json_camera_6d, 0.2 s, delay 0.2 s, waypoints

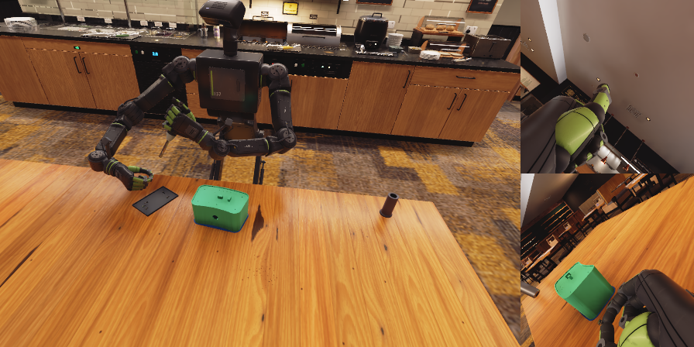R -405 13 1037, 90 6 42, 31 58 -75, 0, tips 17 39 106, 19 52 108, 7 44 70, -10 41 62, -21 40 56. L -309 -238 963, -63 -69 35, 45 5 89, 0, tips 54 -100 78, 21 -43 78, 5 -39 75, -11 -38 75, -30 -49 79. Base. Camera 748, 5 -80 -59
{"right": {"position": [-0.405, 0.013, 1.037], "rotation": [0.292, -0.811, -0.508, 0.311, 0.582, -0.751], "gripper": 0.000, "thumb": [0.017, 0.039, 0.106], "index": [0.019, 0.052, 0.108], "middle": [0.007, 0.044, 0.070], "ring": [-0.010, 0.041, 0.062], "little": [-0.021, 0.040, 0.056]}, "left": {"position": [-0.309, -0.238, 0.963], "rotation": [0.638, -0.717, -0.279, 0.447, 0.050, 0.893], "gripper": 0.000, "thumb": [0.054, -0.100, 0.078], "index": [0.021, -0.043, 0.078], "middle": [0.005, -0.039, 0.075], "ring": [-0.011, -0.038, 0.075], "little": [-0.030, -0.049, 0.079]}, "base": [0.000, 0.000, 0.000]}

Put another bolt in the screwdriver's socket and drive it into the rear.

{"right": {"position": [-0.384, -0.030, 1.021], "rotation": [0.502, -0.773, -0.388, 0.353, 0.593, -0.724], "gripper": 0.000, "thumb": [0.019, 0.049, 0.101], "index": [0.021, 0.043, 0.102], "middle": [0.007, 0.044, 0.065], "ring": [-0.011, 0.042, 0.057], "little": [-0.022, 0.041, 0.053]}, "left": {"position": [-0.310, -0.239, 0.963], "rotation": [0.632, -0.720, -0.284, 0.448, 0.040, 0.893], "gripper": 0.000, "thumb": [0.055, -0.100, 0.078], "index": [0.021, -0.044, 0.074], "middle": [0.005, -0.041, 0.071], "ring": [-0.011, -0.038, 0.072], "little": [-0.029, -0.050, 0.079]}, "base": [0.000, 0.000, 0.000]}
